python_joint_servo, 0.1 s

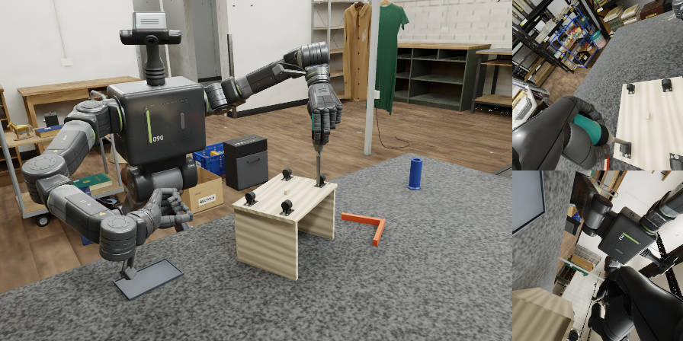R joints 82 37 -85 54 -14 103 -3, 511 -132 176, 8 98 -15, -99 10 8, 2, tips 18 35 106, 18 60 108, 6 43 74, -10 40 66, -21 39 59. L joints 128 43 -109 83 105 -60 8, 599 205 308, 1 3 -100, -87 50 1, 27, tips 15 -21 124, 24 -63 125, 6 -63 125, -11 -43 56, -22 -42 51. Torso joints 222. Base. Camera 1324 -484 600, -78 52 -35, 57 82 -4
right.servo_j([1.424, 0.639, -1.481, 0.944, -0.250, 1.806, -0.044])
right.gripper.move(0.002)
right.move_thumb(0.018, 0.035, 0.106)
right.move_index(0.018, 0.060, 0.108)
right.move_middle(0.006, 0.043, 0.074)
right.move_ring(-0.010, 0.040, 0.066)
right.move_little(-0.021, 0.039, 0.059)
left.servo_j([2.230, 0.745, -1.896, 1.443, 1.831, -1.050, 0.148])
left.gripper.move(0.027)
left.move_thumb(0.015, -0.021, 0.124)
left.move_index(0.024, -0.063, 0.125)
left.move_middle(0.006, -0.063, 0.125)
left.move_ring(-0.011, -0.043, 0.056)
left.move_little(-0.022, -0.042, 0.051)
torso.move(0.222)
base.move(0.000, 0.000, 0.000)

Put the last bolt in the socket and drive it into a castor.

right.servo_j([1.424, 0.638, -1.481, 0.942, -0.250, 1.807, -0.044])
right.move_index(0.018, 0.059, 0.108)
left.servo_j([2.222, 0.747, -1.897, 1.446, 1.827, -1.046, 0.150])
left.gripper.move(0.013)
left.move_thumb(0.015, -0.046, 0.117)
left.move_index(0.022, -0.052, 0.121)
left.move_middle(0.005, -0.052, 0.120)
left.move_ring(-0.010, -0.043, 0.056)
left.move_little(-0.022, -0.041, 0.051)
